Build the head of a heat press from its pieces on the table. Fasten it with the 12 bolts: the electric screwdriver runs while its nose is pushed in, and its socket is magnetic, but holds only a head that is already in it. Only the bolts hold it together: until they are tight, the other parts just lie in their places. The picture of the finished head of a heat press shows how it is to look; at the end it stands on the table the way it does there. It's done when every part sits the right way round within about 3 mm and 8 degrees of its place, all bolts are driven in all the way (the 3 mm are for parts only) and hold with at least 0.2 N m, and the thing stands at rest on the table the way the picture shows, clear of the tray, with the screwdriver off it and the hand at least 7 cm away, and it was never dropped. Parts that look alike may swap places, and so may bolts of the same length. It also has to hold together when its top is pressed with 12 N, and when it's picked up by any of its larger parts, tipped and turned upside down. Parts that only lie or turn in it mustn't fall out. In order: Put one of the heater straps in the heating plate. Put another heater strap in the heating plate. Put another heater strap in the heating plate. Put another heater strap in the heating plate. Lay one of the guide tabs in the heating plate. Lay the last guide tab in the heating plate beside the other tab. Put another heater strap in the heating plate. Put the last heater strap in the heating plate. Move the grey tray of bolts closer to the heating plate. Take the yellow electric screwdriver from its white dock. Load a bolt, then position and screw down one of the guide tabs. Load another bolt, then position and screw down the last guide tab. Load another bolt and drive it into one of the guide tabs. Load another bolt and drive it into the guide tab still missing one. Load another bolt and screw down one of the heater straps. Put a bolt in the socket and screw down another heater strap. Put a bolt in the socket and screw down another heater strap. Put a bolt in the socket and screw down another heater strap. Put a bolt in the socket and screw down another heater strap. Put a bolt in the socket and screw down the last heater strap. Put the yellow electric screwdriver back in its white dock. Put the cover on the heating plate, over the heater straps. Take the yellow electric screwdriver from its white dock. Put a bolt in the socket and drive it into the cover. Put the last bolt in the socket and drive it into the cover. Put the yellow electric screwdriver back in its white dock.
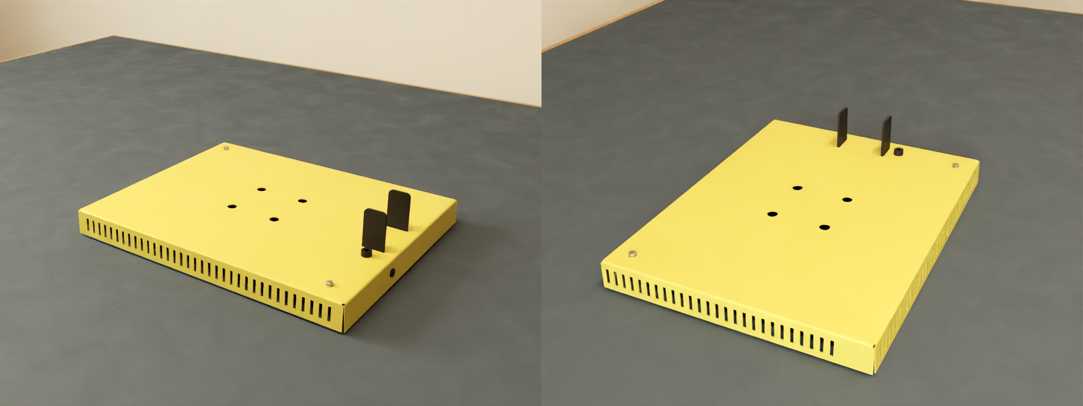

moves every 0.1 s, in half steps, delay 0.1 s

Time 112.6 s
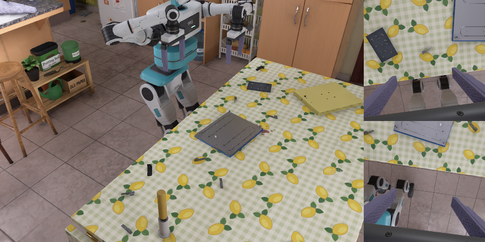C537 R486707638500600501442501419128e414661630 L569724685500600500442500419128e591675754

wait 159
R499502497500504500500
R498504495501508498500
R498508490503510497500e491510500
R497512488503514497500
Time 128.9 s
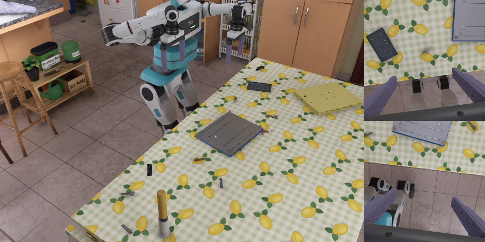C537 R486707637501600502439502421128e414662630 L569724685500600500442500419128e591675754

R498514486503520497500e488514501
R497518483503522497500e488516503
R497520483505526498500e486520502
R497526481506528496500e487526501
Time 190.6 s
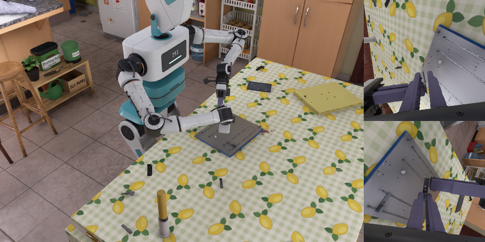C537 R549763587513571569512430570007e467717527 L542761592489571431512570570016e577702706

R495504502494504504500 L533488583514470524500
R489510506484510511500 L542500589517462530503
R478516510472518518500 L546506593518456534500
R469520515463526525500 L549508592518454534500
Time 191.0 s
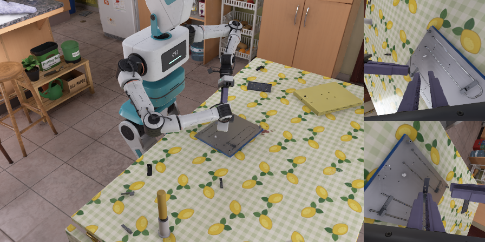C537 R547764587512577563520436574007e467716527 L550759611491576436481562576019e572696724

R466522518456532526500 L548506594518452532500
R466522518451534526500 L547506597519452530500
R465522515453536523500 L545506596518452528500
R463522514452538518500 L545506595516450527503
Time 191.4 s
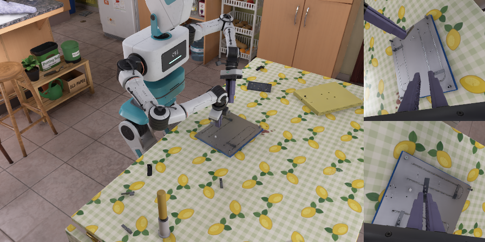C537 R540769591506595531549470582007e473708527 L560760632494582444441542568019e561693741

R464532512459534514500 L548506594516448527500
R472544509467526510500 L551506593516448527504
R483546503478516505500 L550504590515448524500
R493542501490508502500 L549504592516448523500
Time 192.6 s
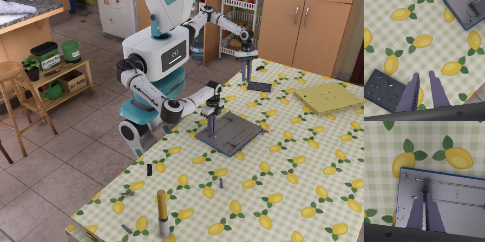C537 R533782594500600499569500572007e485707536 L592764695504596472408492461023e534686761

L546508599511442509500
L548508594510442507507
L546508593510442507500
L546504593510442507500
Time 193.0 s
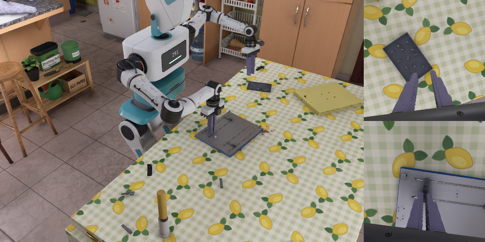C537 R533782594500600500569500572007e485707536 L603765716507598481435491424030e532686762

L547504591509442504500
L548506589510442502500
L552504591509442500500
L553502593507440499503
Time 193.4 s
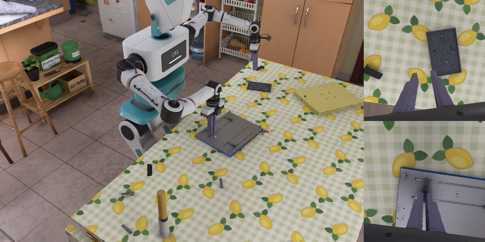C537 R533782594500600499569500572007e485707536 L614767736510599492475494403030e535686761

L552502595508440497500
L550504594508442497504
L546506593507442494500
L541506590506444492500
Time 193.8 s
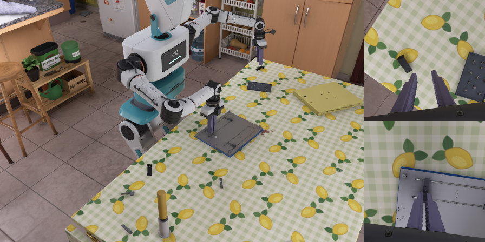C537 R533782594500600499569500572007e485707536 L625767756513599502520499402034e541687757

L533502574505454494500
L527500553504468495500
L518500532504482495500
hold
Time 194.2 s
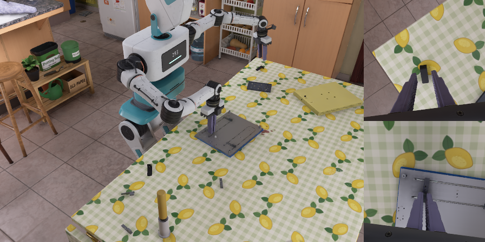C537 R533782594500600499569500572007e485707536 L632768771515598509549500413034e548689753

hold
hold
L502500501500500500500
hold
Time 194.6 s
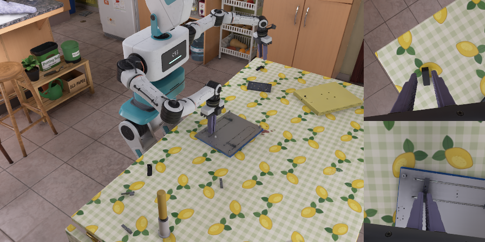C537 R533782594500600499569500572007e485707536 L632768772516598510550501414034e548689753

hold
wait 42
R501504498
R501508498
R501510498
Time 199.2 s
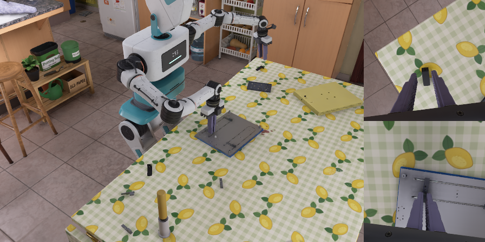C537 R533782594500600499569500572007e485707536 L632768772516598510550500414034e549689752

R501510498
R500508500
hold
hold
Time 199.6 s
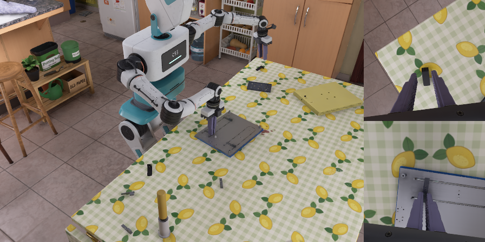C537 R533784593500600499569500572007e485708536 L632768772516598510550500414034e549689752

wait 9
R500504500500500500514
hold
hold
hold
R500496500
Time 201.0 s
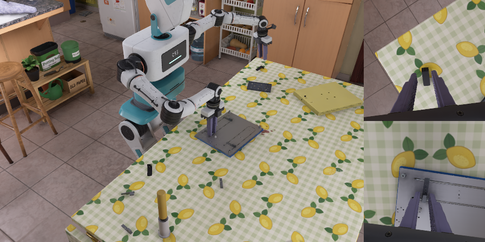C537 R533785593500600499569500572021e485708537 L632768772516598510550500414034e549689752

R500478500
R502462495500502500500
R503454477500506500500
R502458455500510500500
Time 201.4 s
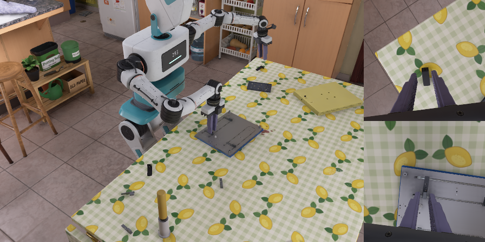C537 R533779592500600500570500571021e485706536 L632768772516598510550500414034e549689752

R507474431500518500500
R511492411500524500500
R511500402499526502500
R509500401499526502500
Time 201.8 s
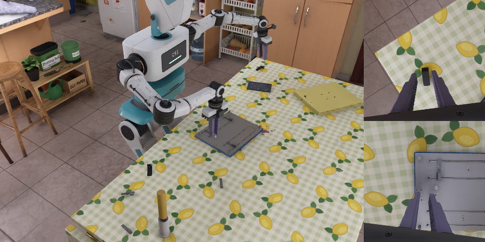C537 R534774576500600499580500560021e478702529 L632768772516598510550500414034e549689752

R508500403500526500500
R508500403500526500500
R507500405500526500500
R507500405498526499500
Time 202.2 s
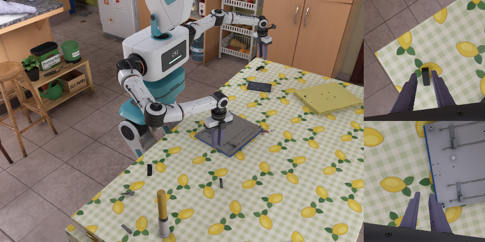C537 R536774555499600500590500543021e469701524 L632768772516598510550500414034e549689752

R506502402498526499500
R508502398498526499500
R509500397498526499500
R508498398498526499500
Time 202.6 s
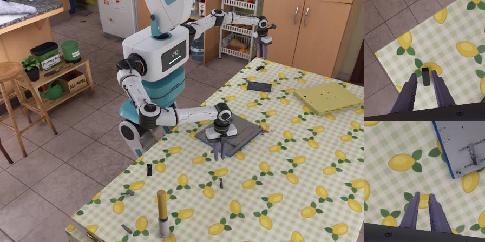C537 R537775533500600500597500524021e464701521 L632768772516598510550500414034e549689753

R505500399500526500500
R503506405500526500500
R504520421498520499500
R504532441496514498500
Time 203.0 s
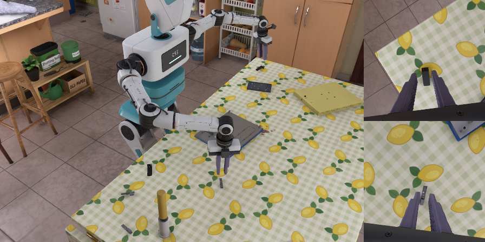C537 R538775514499600501600501507021e464700521 L632768772516598510550500414034e549689753

R503538469498508499500
R499538488
R501524498498502499500
R500508500
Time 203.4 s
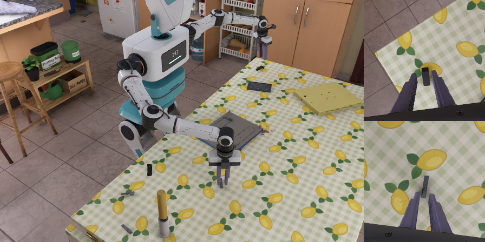C537 R538782505500600500600500500021e467703523 L632768772516598510550500414034e549689753

hold
hold
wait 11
R499506502
R498514504
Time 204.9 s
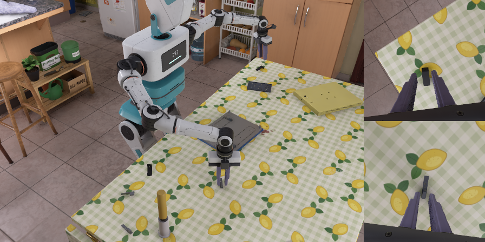C537 R538783505500600500600500499021e466704523 L632768772516598510550500414034e549689752

R498518504
R499514502
R500510500
hold
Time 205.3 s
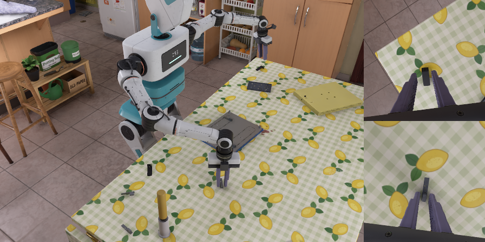C537 R538786506500600500600500499021e466705523 L632768772516598510550500414034e549689752

hold
R500500500500500500479
hold
hold
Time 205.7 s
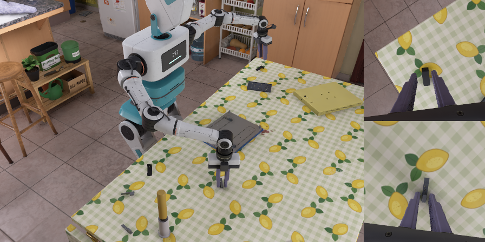C537 R538787506500600500600500499021e467705523 L632768772516598510550500414034e549689752

hold
hold
hold
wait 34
R500496500 L498502499501500498500
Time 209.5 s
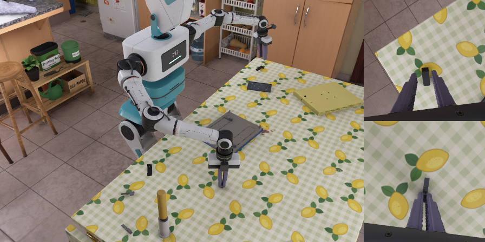C537 R538787506500600500600500499007e467705523 L632768772516598510550500414034e549689752

R499480502 L491514496506502492500
R500460504500498500500 L484528491511504485500
R507446518500494500500 L485544489511504481500
R514444537499490502500 L492556488509504480500
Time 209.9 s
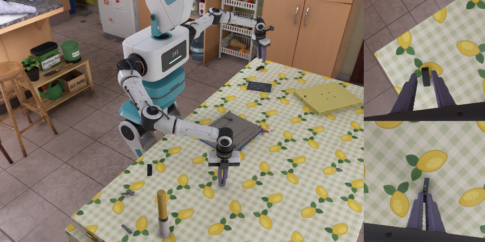C537 R538783507500600500600500500007e466704522 L631771771522597514549501413034e543687756

R522464558499482502500 L500552496506502487500
R531484577502476501500 L505538502
R538494587502474501500 L506520505
R539492590500474500500e540492522
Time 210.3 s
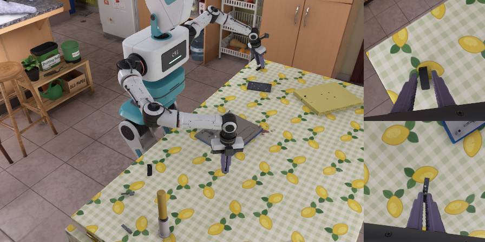C537 R543775518500600499599500512007e469700523 L630781770531593518548501412034e541686757

R539494590500474500500
R537496589501472498500
R535498590503472499500
R536498591500474500500
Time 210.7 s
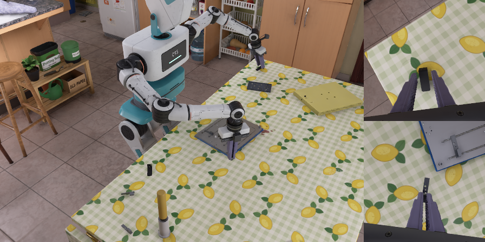C537 R552773538500600499595500532007e478699529 L631782770531593518548501412034e542686757

R540498588500474500500
R541498584500474500500
R544498583500474500500
R544498588501474498500
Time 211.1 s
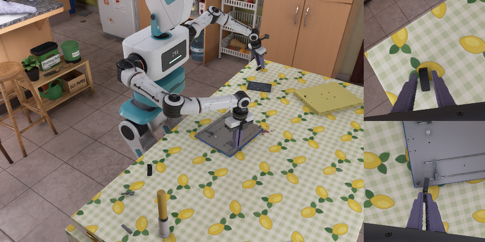C537 R560773557500600499586501551007e489700538 L631782770531593518548501412034e542687757

R543498591501474498500
R536502586501474498500
R529520568500478500500
R521538547500486500500
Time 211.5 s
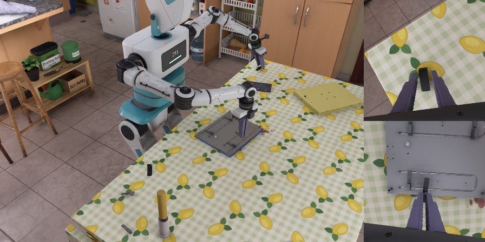C537 R570773576500600500574500567007e499700552 L631782770531593518548501412034e542687757

R513542525501494498500
R505536509499498497500
R500522500
hold
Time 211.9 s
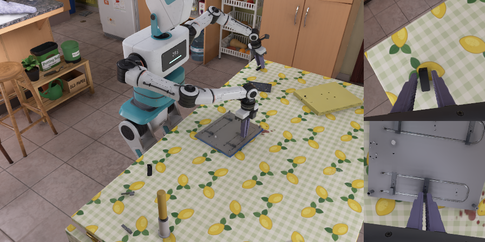C537 R573780583500600499570500572007e503704560 L631782770531593518548501412034e542687757

hold
hold
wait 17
R502502501 L500506500
R502508501 L503512503
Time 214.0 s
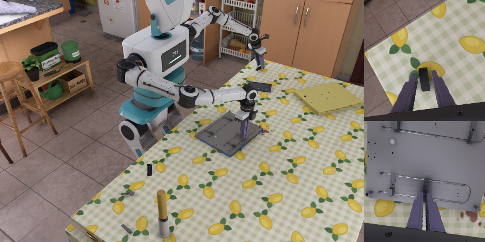C537 R573782583500600499570500572007e503704560 L631782770531593518548501412034e542687757

R502512501 L505516504
R501510503 L504514502
R501506503 L503510499
L500504500
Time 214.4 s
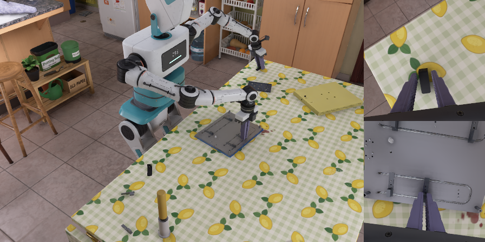C537 R573784583500600499570501572007e503705561 L631785771531593518548501412034e544688756

hold
L500500500501500498466
hold
hold
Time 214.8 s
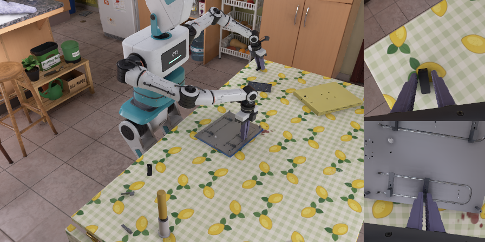C537 R573784583500600499569501572007e503705561 L631785770532593518548500412034e544688756

hold
hold
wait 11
R499504502
R497504501
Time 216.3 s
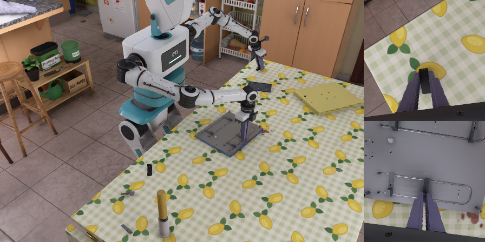C537 R573784583500600499569501572007e503705561 L631785770532593518548500412021e543687756

hold
hold
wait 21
R499502502500500500515
R499502502500500500513
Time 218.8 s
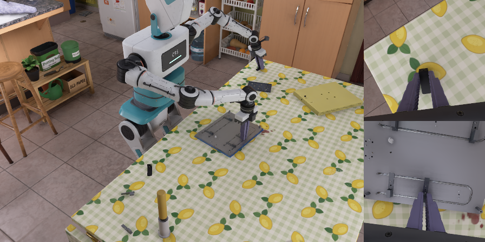C537 R573784583500600499569501572007e503705561 L631785770532593518548500412021e543687756

hold
hold
R501498498 L500498500
R501484498 L500484500
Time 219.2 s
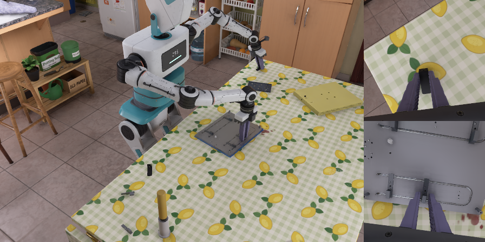C537 R573785583500600499569501572020e503705561 L631785770532593518548500412021e543687756

R499464497503500499500 L498464499
R486446498509498495500 L494450484498504504500
R466434498518496488500 L485446465498506505500
R446438498528494482503 L474460440494510508500
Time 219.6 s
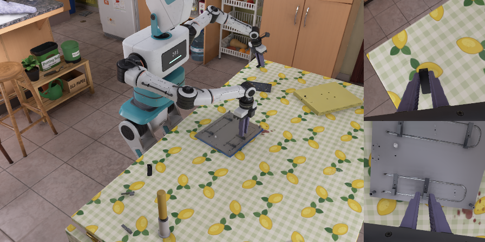C537 R571776583503600503568495573020e501702555 L630777768531594517546501411021e541686758

R433446499535492476500 L465478425493514510500e481496509
R426452498539490471500 L462490413492516512500
R420450497542490470497 L462494409492516514500
R422446498542490470500 L462494404490516513500
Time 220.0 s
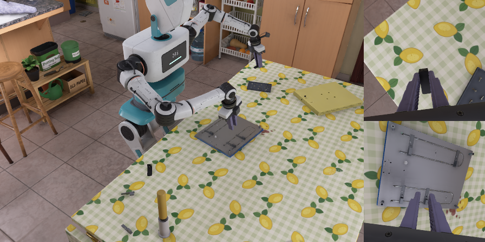C537 R556764583523593529560463571023e479705530 L623773751525596510537500407021e536684760

R425448502539492471500e362520447 L459496401490516513500
R438462505533494475500 L459496401490516513500e503506499
R456480511526494481500e415520484 L459496401488518512500
R479500517518496488500 L458498403489518510500
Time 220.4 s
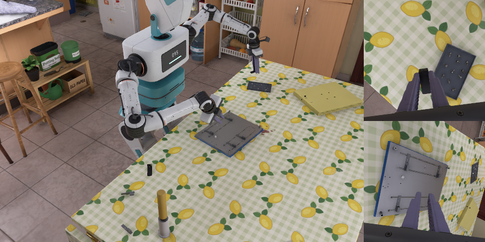C537 R541754584538576552545435561017e450710518 L613772730517599500525496403021e536683760

R501512518510498493500 L459498405489516510500e511508494
R506518516e505512504 L458500407488516512500
L461496406488518512500e519512491
L463492405487518510500
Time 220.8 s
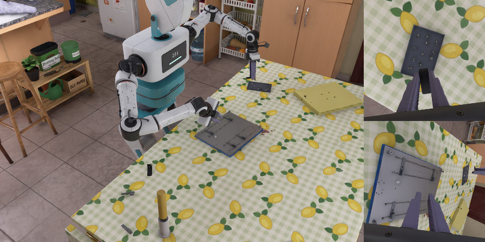C537 R541756587541571557541430558017e445714518 L604771709508599491513490401021e539685758

L465494406488518508500
L464492408488516508500
L456494412487516510500
L452494411487518510500
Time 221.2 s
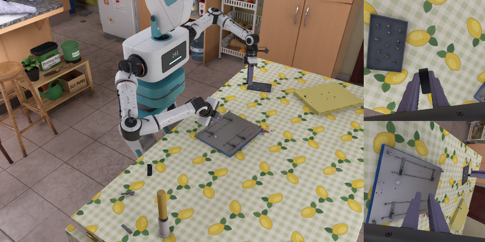C537 R541756587541571557541430558017e445714518 L596769689500598481501481402021e544688755

L452492406486518507500
L451492404486516507500e533508475
L453494403486516507500
L458496403486516507500
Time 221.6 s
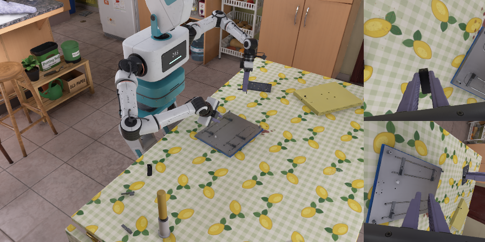C537 R541756587541571557541430558017e445713518 L585767668491596473490472405021e551690751

L461496402484516506500e541518461
L462492402484516506500
L459492405484516506500
L457494404484516506500e538518453
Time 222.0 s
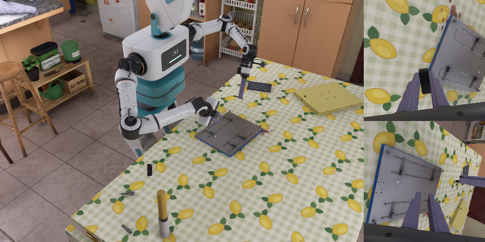C537 R541756587541571557541430558017e445712518 L576766647483592464480461410021e560694742

L458494403482516505500
L462490402483514503500
L462490404483514503500
L462488404483514503500
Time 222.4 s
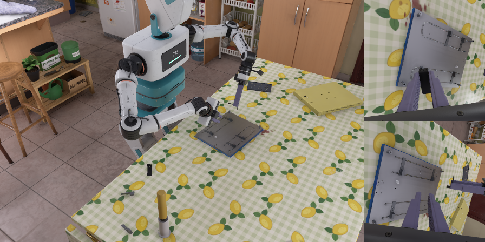C537 R541756587541571557542430558017e445713518 L566765626474586456471450419021e568699730

L463486405483514503500e528518436
L461486406483514503500
L459486405481514503500
L456488408481512503500
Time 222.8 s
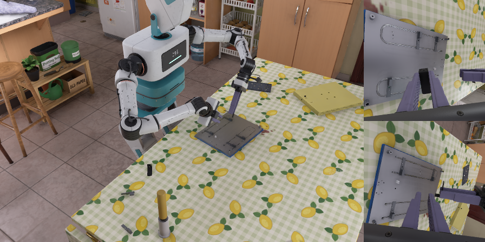C537 R541756587541571557542430558017e445713518 L557762605466579449464439429021e574704716

L458490413481512503500
L469494427484510502500e508516447
L480498447488506501500
L488496468
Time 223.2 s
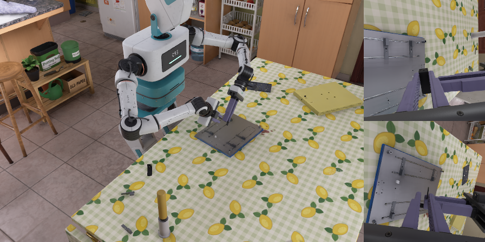C537 R541756587541571557542430558017e445713518 L549761587460572443460431440021e576709702

L495498487498502499500
hold
hold
hold
hold
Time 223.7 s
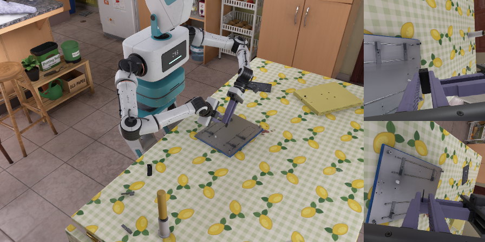C537 R541756587541571557541430558017e445713518 L548760584460571442459430442021e577710698

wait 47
R500502500
R503504499
R504508502
R505510504
R508512508
